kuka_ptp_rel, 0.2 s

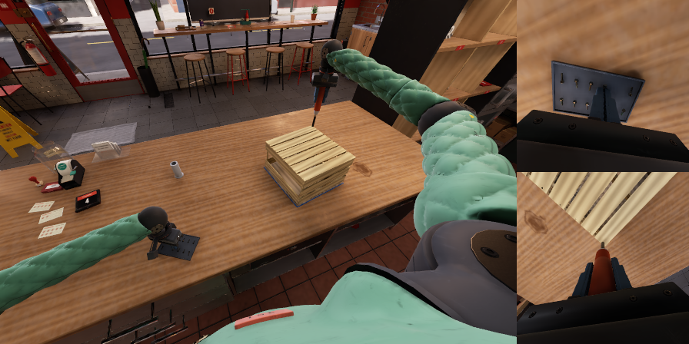R joints 73 59 -63 72 -102 99 -145, 871 -647 1103, 0 1 -100, 43 90 1, 31. L joints 49 51 -83 122 54 -82 38, 542 178 775, 0 0 -100, 56 83 0, 2. Torso joints 766. Base. Head -21 46. Camera 137 -32 1526, 64 -25 -72, -36 -93 0

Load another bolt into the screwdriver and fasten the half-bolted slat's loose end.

R: PTP_REL {A1 0.03, A2 0.10, A3 0.04, A4 0.19, A5 0.05, A6 0.09, A7 0.08}
R: GRIP(20.7)
L: GRIP(0.4)
